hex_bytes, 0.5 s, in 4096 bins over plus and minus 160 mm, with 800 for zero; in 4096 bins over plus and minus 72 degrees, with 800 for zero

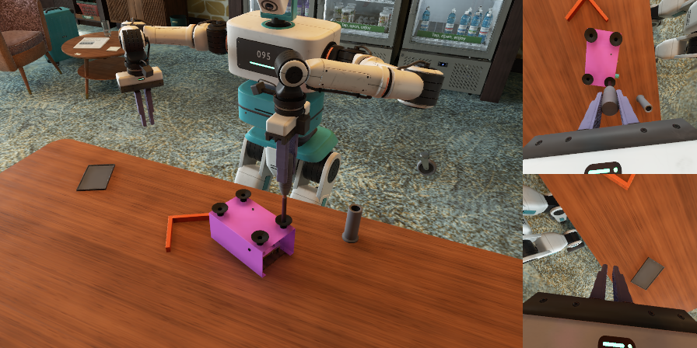R -365 622 1151, 0 100 0, -89 0 -45, 13. L 62 559 779, 0 100 0, 48 0 88, 32. Base. Camera 837, 0 59 81, 100 0 0

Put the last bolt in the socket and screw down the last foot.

800800800800800800E587F9805824800800800D40800800800
